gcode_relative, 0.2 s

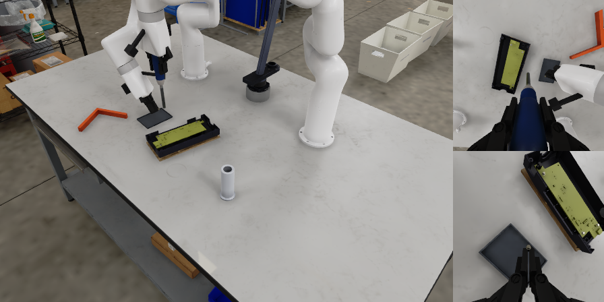R 409 -174 65, -13 50 -86, 74 63 25, 2. L 419 -79 275, -1 -1 -100, 9 -100 1, 34. Camera 1011 800 818, -54 -52 -66, -70 72 0

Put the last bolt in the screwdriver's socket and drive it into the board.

T1 G91 G1 X-1.6 Y4.0 Z3.4 A8.4 B8.7 C-4.2 S0.0
T2 G91 G1 X-24.8 Y-13.4 Z-6.4 A0.0 B-0.1 C-3.3 S0.0
